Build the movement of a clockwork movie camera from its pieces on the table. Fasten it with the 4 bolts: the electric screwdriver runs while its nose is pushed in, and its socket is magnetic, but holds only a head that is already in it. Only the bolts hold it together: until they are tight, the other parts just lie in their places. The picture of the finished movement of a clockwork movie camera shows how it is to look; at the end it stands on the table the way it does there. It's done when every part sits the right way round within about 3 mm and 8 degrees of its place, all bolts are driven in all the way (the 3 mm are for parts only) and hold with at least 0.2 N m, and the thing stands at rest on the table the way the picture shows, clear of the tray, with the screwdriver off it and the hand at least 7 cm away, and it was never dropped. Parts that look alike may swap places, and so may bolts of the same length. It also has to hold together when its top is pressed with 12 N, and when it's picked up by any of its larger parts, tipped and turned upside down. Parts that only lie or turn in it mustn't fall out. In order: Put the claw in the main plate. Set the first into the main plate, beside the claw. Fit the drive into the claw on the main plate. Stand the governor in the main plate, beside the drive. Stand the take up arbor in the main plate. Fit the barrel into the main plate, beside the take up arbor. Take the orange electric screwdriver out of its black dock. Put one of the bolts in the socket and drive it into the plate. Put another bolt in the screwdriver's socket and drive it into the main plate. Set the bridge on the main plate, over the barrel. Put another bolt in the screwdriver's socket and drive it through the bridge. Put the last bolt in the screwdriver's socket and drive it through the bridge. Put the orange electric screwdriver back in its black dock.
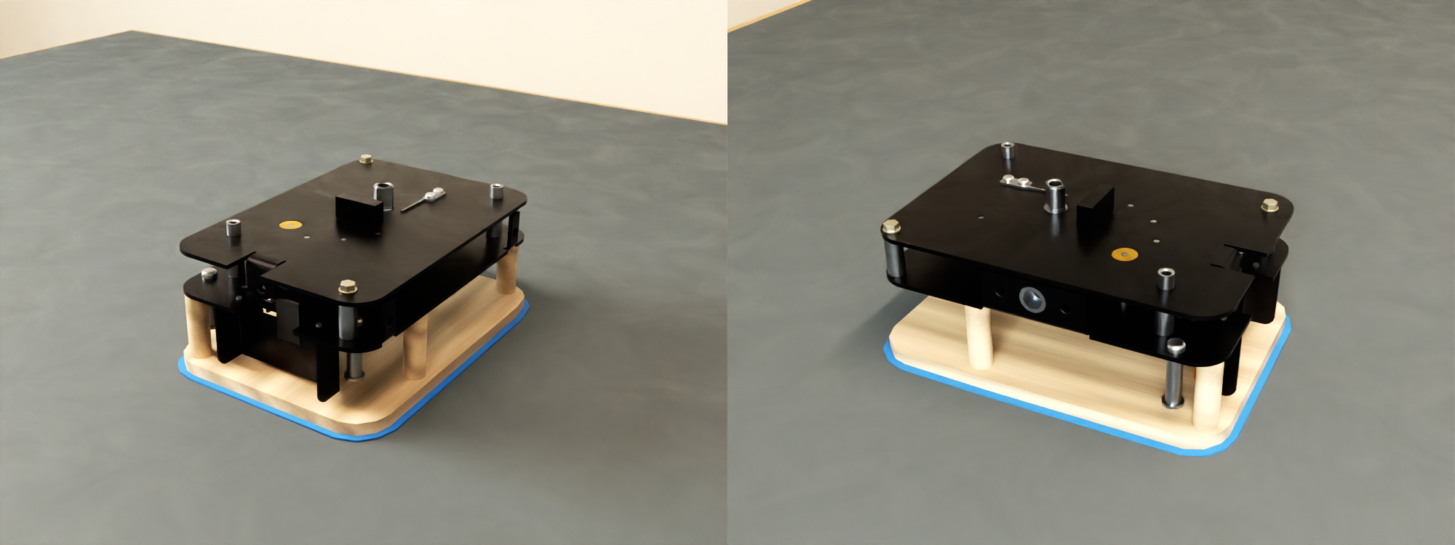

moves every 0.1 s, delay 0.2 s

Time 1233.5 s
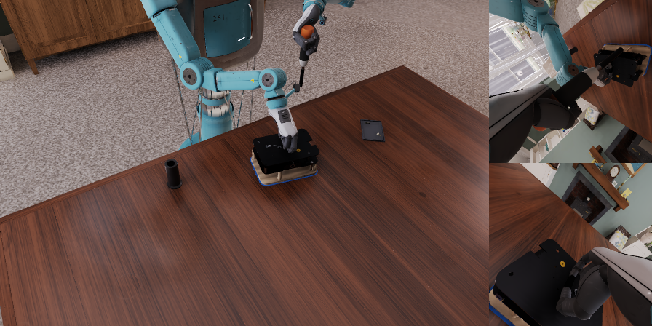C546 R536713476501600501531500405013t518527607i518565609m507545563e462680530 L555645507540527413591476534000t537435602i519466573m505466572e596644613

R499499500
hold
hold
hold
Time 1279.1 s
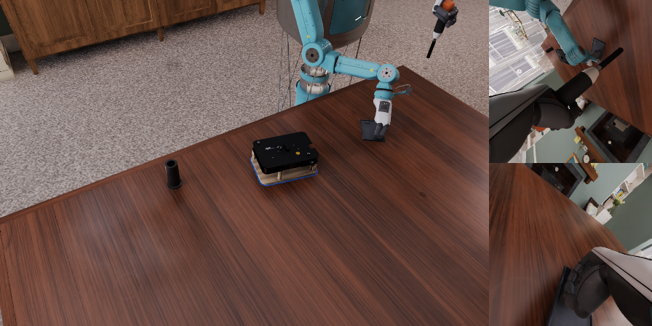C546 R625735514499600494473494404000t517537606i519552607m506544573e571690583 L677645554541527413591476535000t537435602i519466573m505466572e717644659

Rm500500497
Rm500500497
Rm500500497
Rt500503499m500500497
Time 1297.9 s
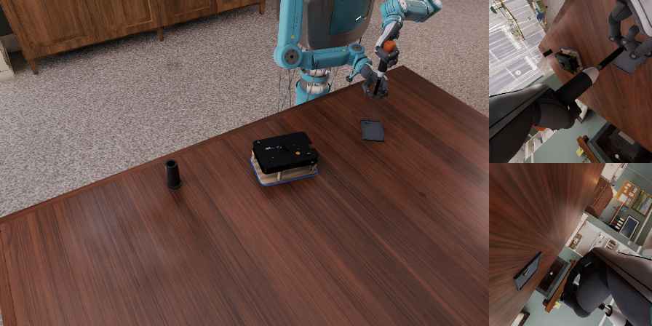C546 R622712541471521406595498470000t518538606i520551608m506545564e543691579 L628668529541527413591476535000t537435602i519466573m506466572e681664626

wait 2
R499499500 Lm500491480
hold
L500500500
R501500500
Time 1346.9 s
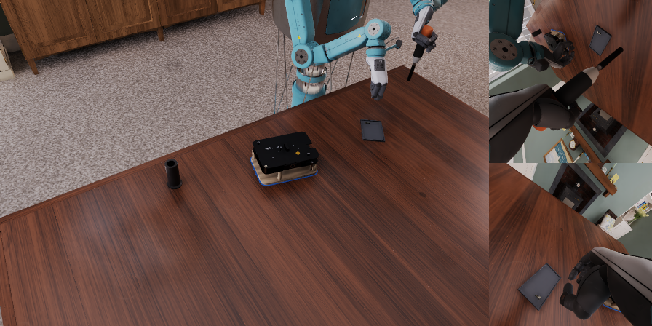C546 R618702530500600504497504400002t517535606i518560608m506543574e564690582 L664660542558527423582476553000t537435602i520466573m506466572e695664645

Lm500491480
hold
hold
hold
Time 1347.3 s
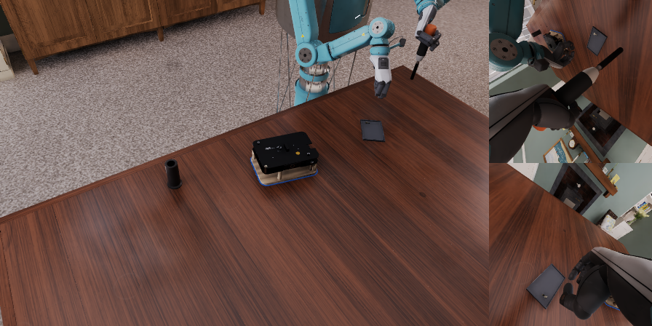C546 R620702531501600504497504400002t517535606i518560608m506543574e565690582 L665660543558527423582476553000t537435602i520466573m506466572e696664645

hold
hold
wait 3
Li502488482
Lt497495497
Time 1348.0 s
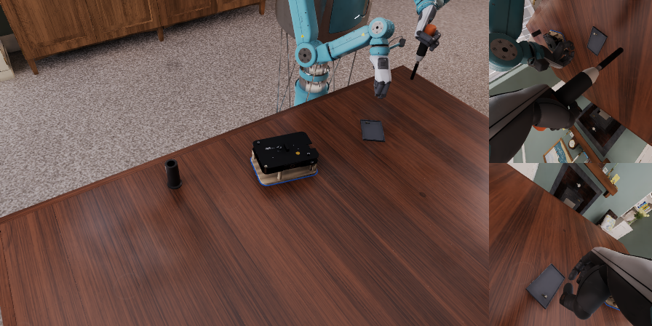C546 R620702532501600504497504400002t517535606i518560608m506543574e565690582 L666660543558527423582476553000t537435601i519466573m505466572e696664645

hold
hold
hold
hold
Lm501491481
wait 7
R500501500 Lt496495498
R500507500
R499514500
R498524499
R498531498
R498536499
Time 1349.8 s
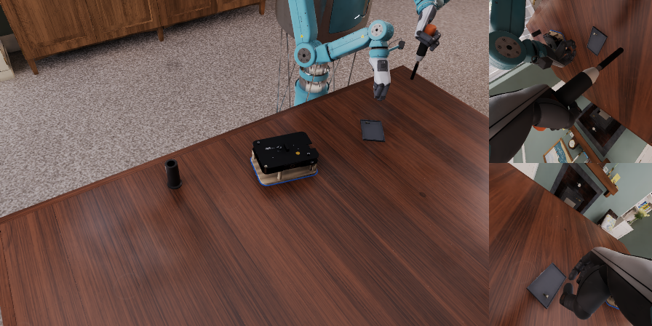C546 R620706531500600504497504400002t517535606i518560608m506543574e563692585 L666660543558527423582476553000t536435602i519466573m505466572e696664645

R498536499
R498534499
R498530499500501500500
R498523500
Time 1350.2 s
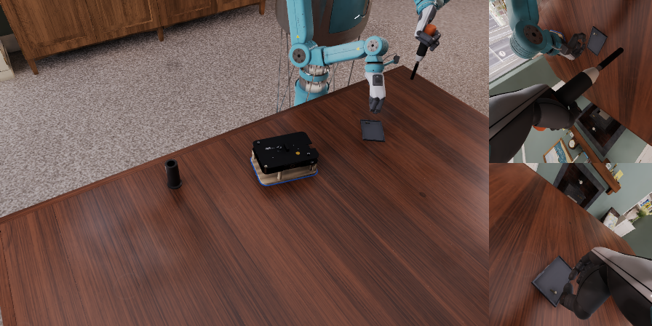C546 R619721531500600504497505400002t517535606i518560608m506543574e559694589 L666660543558527423582476553000t536435602i519466573m505466572e696664645

R499518501
R500515501
R500514501 Lt497494496
R500510500
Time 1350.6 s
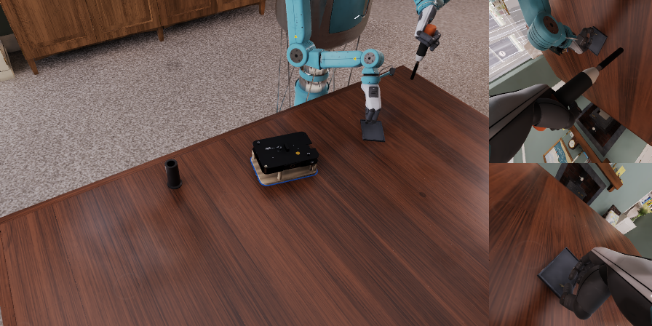C546 R618731531500600505496505400002t517535606i518560608m506543574e557695591 L666660543558527423582476553000t536435602i519466573m505466572e696664645

R500506500
R500503500 Lm502491480
Lt498495497i503488482
R500501501
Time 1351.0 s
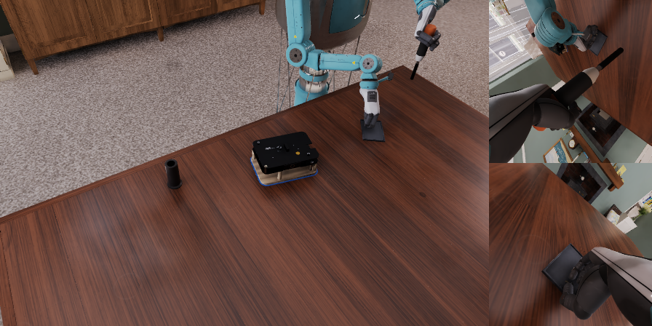C546 R618735531500600504497504400002t517535606i518560608m506543574e557695592 L666660543558527423582476553000t536435602i519466573m505466572e696664645

hold
Rt500499501e513503518
Lm501491480
Rt500498501
hold
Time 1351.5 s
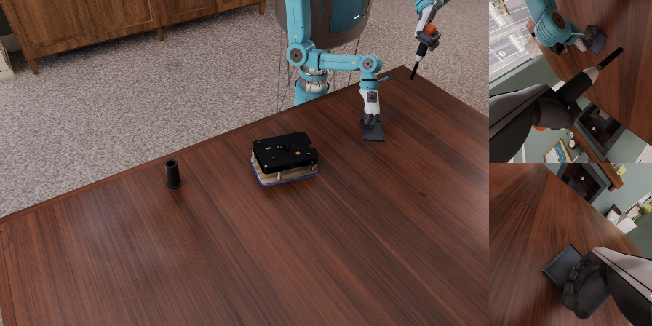C546 R619735531501600505496505400001t517535606i518560608m506543574e561696596 L665660543558527423582476553000t537435601i520466573m506466572e696664645

hold
hold
Rt500498501 Lm500491480
hold
hold
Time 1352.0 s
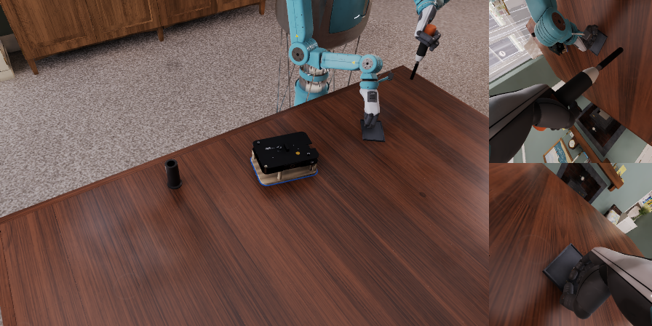C546 R618735531500600504496505400002t518535606i518560608m506543574e561696596 L666660543558527423582476553000t537435601i520466573m505466572e696664645

Rt500497502
hold
Rt500498502i500499500
Rt500503501i501495500
hold
Rt500504500i501495500
Ri500495500
hold
Rt500501500
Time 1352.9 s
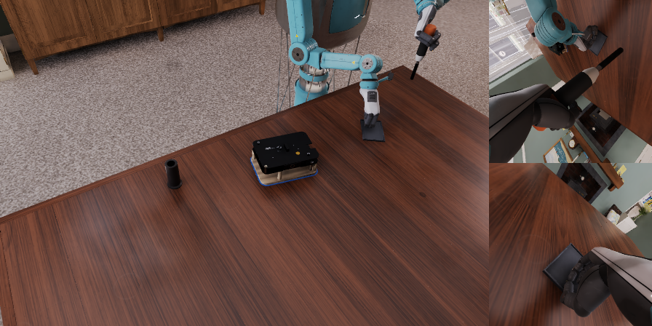C546 R618735531500600505497505400000t518538606i519555608m506543574e561696596 L666660543558527423582476553000t537435601i520466573m505466572e696664645

Rt500500499i500499499
Rt501502498i501497498m500500498
Ri501496497m500500497
Rt501503498i501496498m500500497 Lm501491481
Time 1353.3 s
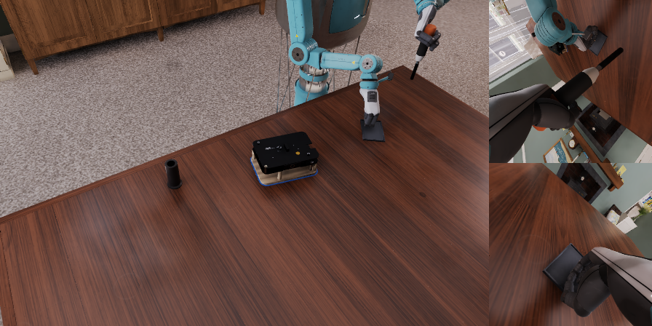C546 R618735531500600504497504400000t518538606i519553608m506543574e560696596 L666660543558527423582476553000t537435601i520466573m505466572e696664645

Rt500503499m500500497
Rm500500497
Rm500500497
Rm500500497
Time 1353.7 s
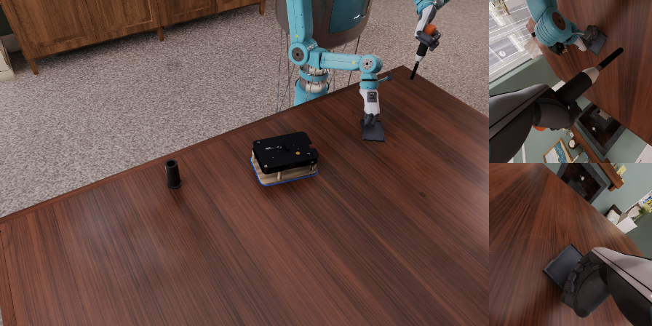C546 R618735531500600504497504400000t518538606i519552608m507543570e560696596 L666660543558527423582476553000t537435601i520466573m505466572e696664645

Rm500500497
Rm500500497 Li502487482
hold
Rm500501498
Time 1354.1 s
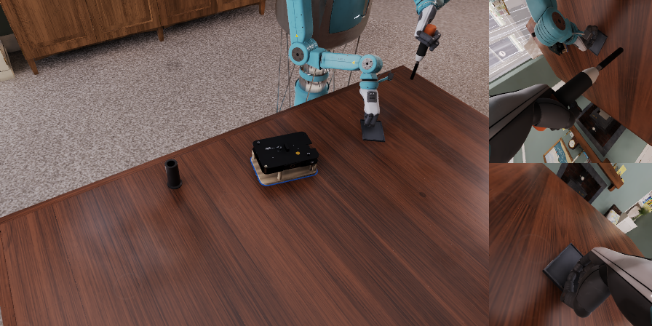C546 R618735531500600505497505400000t518538606i519552608m507544566e560696596 L666660543558527423582476553000t537435601i520466573m505466572e696664645

hold
Lt497495498
hold
hold
hold
hold
hold
hold
Lt497494496
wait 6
R500500500
R500495500e497500495
R500488500e494498489 Lm501491480
R501480501498498501500e492497485
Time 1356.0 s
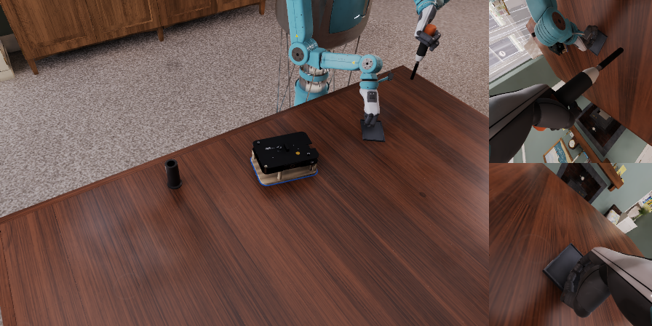C546 R618735531500600505496505400000t518538606i519552608m507545564e560696596 L666660543558527423582476553000t537435602i519466573m505466572e696664645

R501475502497496502500e491496483
R503479504495493504500e491495482
R506488506492490507500e490495483
R506494508491488508500
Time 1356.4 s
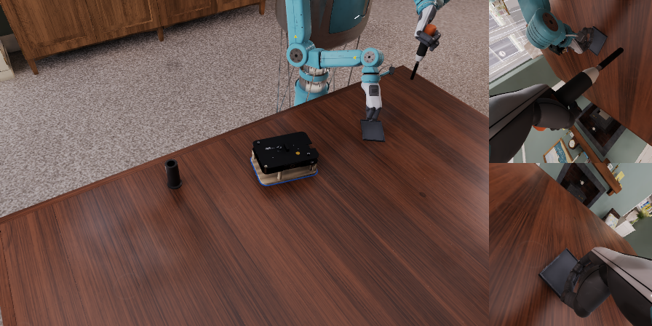C546 R619726531498600501501501400000t518538606i519552608m507545564e556695589 L666660543558527423582476553000t537435602i519466573m505466572e696664645

R506496508491488509500
R506496508490488509500 Li503488482
R506496508490488508500
R505497508491487508500
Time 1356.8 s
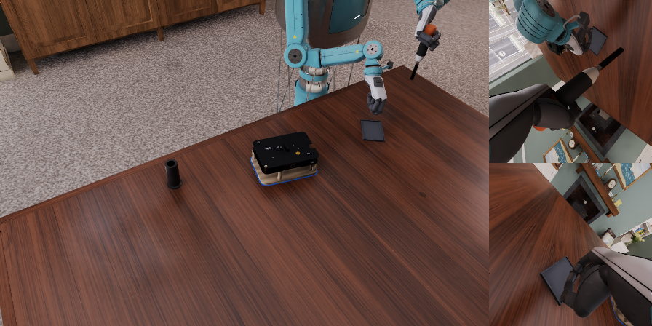C546 R621723534486598486519488402000t518538606i519552608m507545564e554694586 L666660543558527423582476553000t537435602i519466573m505466572e696664645

R505497507491487508500
R505497507490488508500
R505497508490488508500
R505497508490488508500 L495498500501502500500
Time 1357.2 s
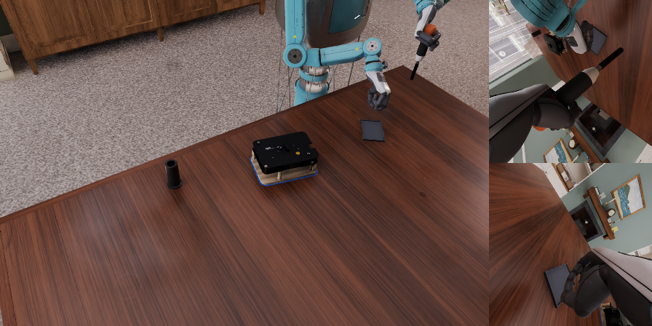C546 R623722537479593468539478410000t518538606i519552608m507545564e551693585 L666660543558527423582476553000t537435602i519466573m505466572e696664645

R505497507490488508500 L489496499501504500500t496495497
R505498507491488508500 L481493498500506501500
R505498507491488508500 L474490497500508501500
R505498508490487509500 L467487496500511500500
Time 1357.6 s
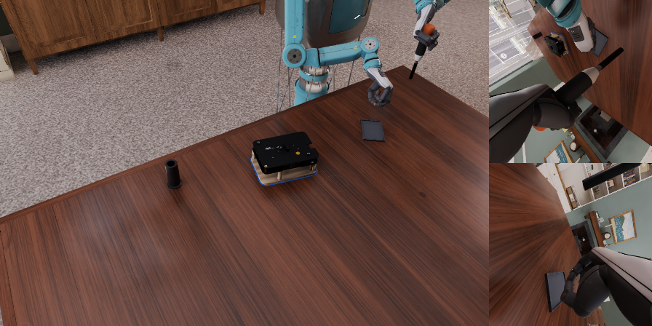C546 R625720539476583450557471423000t518538606i519552608m507545564e549693584 L662659543555527421584476549000t537435601i519466573m505466572e696663644

R505497509490487509500 L463486495501513500500t497495498
R504497508490488508500 L465487495501512501500
R504498507491488508500 L470488495501510501500
R504499507491488508500 L477492496501508500500
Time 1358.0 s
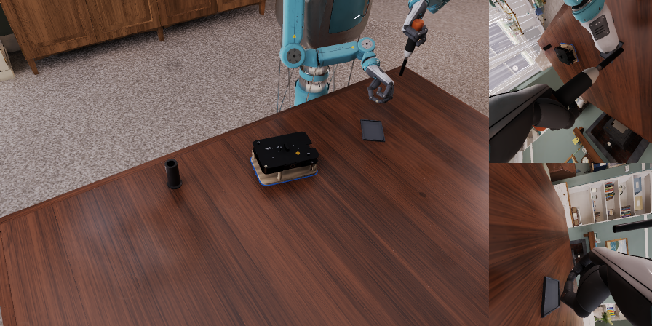C546 R627718542476572434574470440000t518538606i519552608m507545564e547692582 L647654540541527413591476535000t536435602i519466573m505466572e693659637

R504498508490488508500 L485495498500506500500
R504498508490487508500 L493497499
R504498507490487508500
R503497506490488508500
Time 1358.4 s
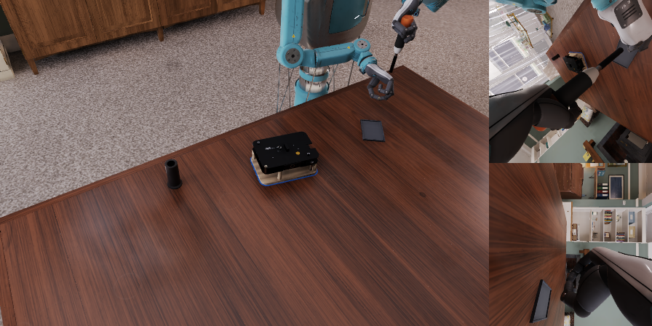C546 R629717545482558421587472459000t518538606i519552608m507545564e544691580 L638651539532527409594476526000t537435602i519466573m505466572e691657634

R503497506490488509500 Lt497494496
R504498507491488509500
R504498507491488508500
R503498506490488508500
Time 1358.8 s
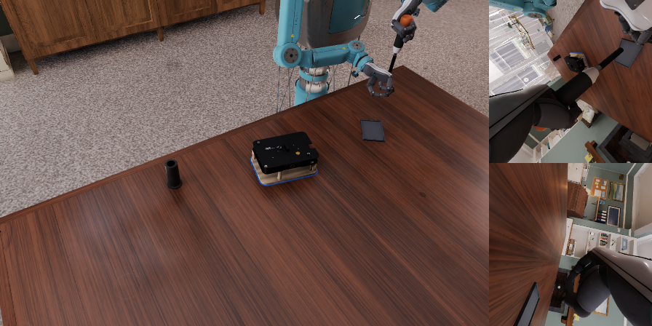C546 R631716547491543410596480480000t518538606i519552608m507545564e542689577 L638651539531527409594476525000t537435602i519466573m505466572e691657634

R502497506490487508500e494492489
R503497506491488508500
R503498505491489508500
R503499505493491506500
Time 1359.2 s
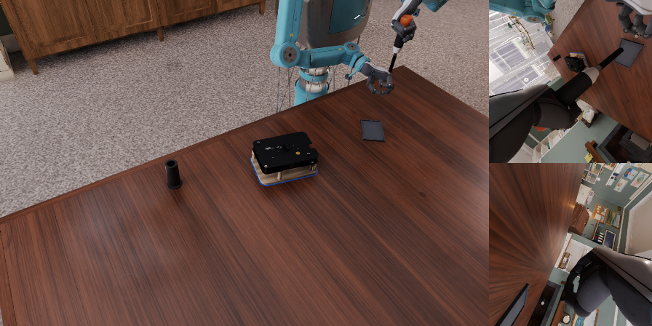C546 R633714550504530405600490501000t518538606i519552608m507545564e539686573 L638651539531527409594476525000t537435602i519466573m505466572e691657634

R501499503495494504500
R500499501498497502500
hold
hold
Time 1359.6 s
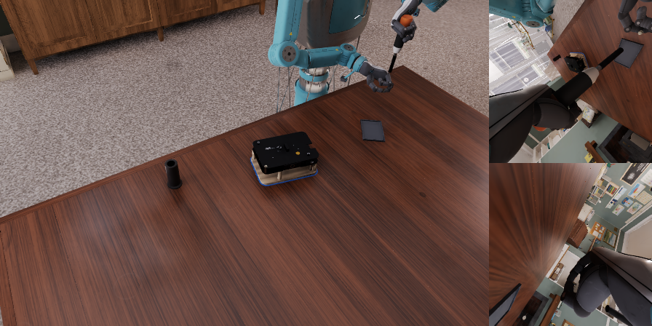C546 R634713551513521403599499513000t518538606i519552608m507545564e538685571 L638651539531527409594476525000t537435602i519466573m505466572e691657634

Lt498494497
hold
hold
hold
hold
hold
hold
hold
hold
hold
hold
Lm501491481
hold
hold
Lt497494497
hold
Li502487482
hold
hold
Lt496494496
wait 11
Lt497495497
hold
hold
hold
hold
hold
hold
Lm500491480
Li503488482
hold
hold
hold
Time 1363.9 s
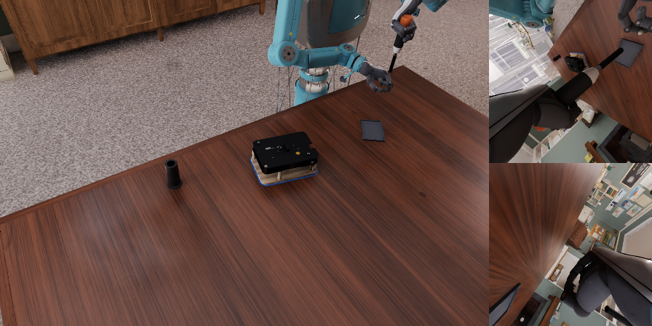C546 R634713551513521403599499513000t518538606i519552608m507545564e538685571 L638651539531527409594476525000t537435602i519466573m505466572e691657634

hold
hold
hold
Lm501491481
hold
Lt498495498
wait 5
Lt497495496
R500500501500501500500 L500504501
R500500501501502500500 L500510501501499500500
L501517501501497500500t497495497
L501522501501497501500m501491480
L500523502501497501500
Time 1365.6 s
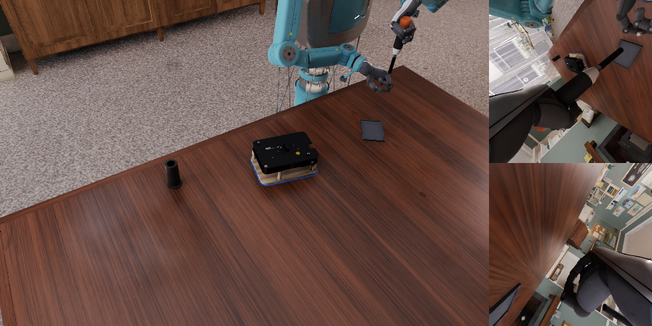C546 R634713552511522403599499511000t518538606i519552608m507545564e538685572 L638654539533527409593476526000t537435601i519466573m505466572e691660635

L500521502500497500500
L500517501500498500500
L500513501501499500500t497495498
L500510501
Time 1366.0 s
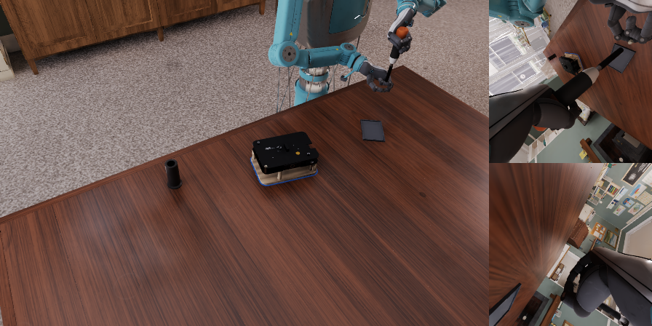C546 R634713552511522403599499511000t518538606i519552608m507545564e538685572 L639663539536527411592476531000t537435601i519466573m505466572e689666638

L501508500
L500505500
hold
R500499500
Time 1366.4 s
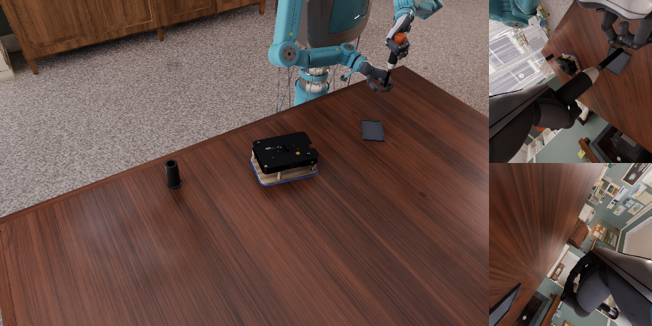C546 R634713551511522403599499511000t518538606i519552608m507545564e538685572 L639668539537528411592476531000t537435602i519466573m505466572e688667640

hold
Re490515528 Le503496499
hold
hold
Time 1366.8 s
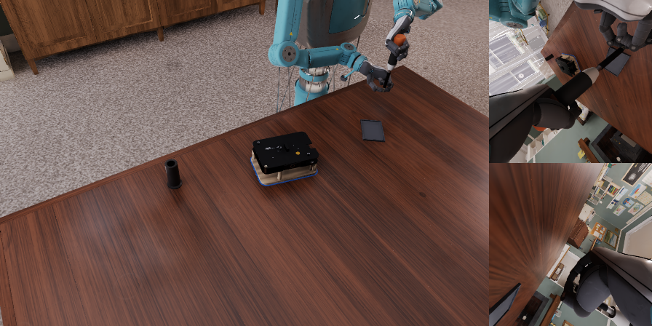C546 R634712551511522403599499511000t518538606i519552608m507544564e537688576 L639668540537528411592476531000t537435602i519466573m505466572e688667639

hold
hold
hold
hold
